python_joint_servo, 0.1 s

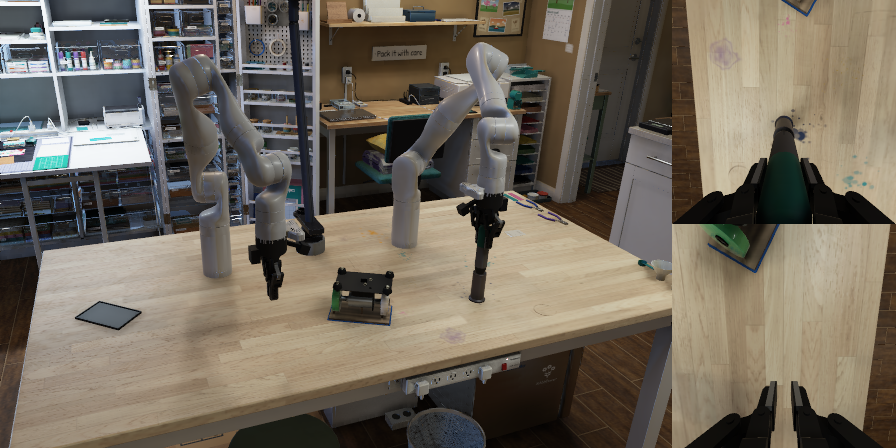R joints -13 32 -32 98 20 56 64, 503 -263 161, 0 0 -100, 100 1 0, 15. L joints -41 33 -55 100 29 63 65, 480 359 197, 0 -1 -100, -100 -3 0, 36. Camera 1773 -578 891, -86 33 -39, 35 94 1
right.servo_j([-0.227, 0.556, -0.562, 1.714, 0.348, 0.971, 1.109])
right.gripper.move(0.015)
left.servo_j([-0.708, 0.571, -0.962, 1.737, 0.512, 1.105, 1.132])
left.gripper.move(0.036)

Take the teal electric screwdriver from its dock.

left.gripper.move(0.000)
